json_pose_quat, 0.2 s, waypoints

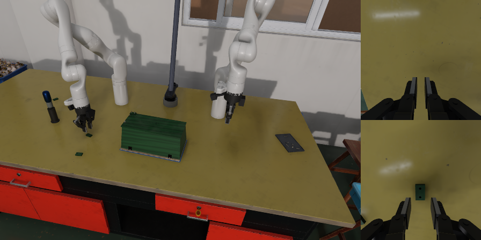R 444 -364 63, 0 0 -100, -97 26 0, 30. L 430 359 231, 0 -1 -100, -100 6 0, 11. Camera 1310 262 809, -81 -11 -58, -17 98 5
{"right": {"position": [0.444, -0.364, 0.063], "rotation": [0.001, 0.608, -0.794, 0.002], "gripper": 0.030}, "left": {"position": [0.430, 0.359, 0.231], "rotation": [0.002, 0.684, -0.729, 0.005], "gripper": 0.011}}

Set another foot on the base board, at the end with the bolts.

{"right": {"position": [0.445, -0.364, 0.054]}}
